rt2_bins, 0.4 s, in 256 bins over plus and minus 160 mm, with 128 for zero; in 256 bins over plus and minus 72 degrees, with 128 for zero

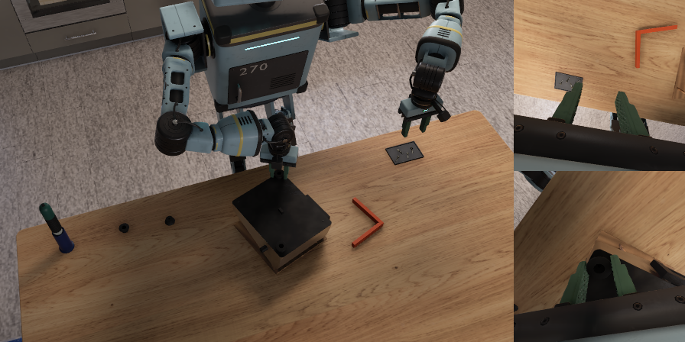R 373 -58 897, 0 0 -100, 50 86 0, 32. L 471 330 1066, 0 0 -100, 0 -100 0, 48. Base. Camera 1402 -428 2300, -59 17 -79, 31 95 -2

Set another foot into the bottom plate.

0 128 128 127 128 128 128 144 128 128 128 128 128 128 143 128 128 128
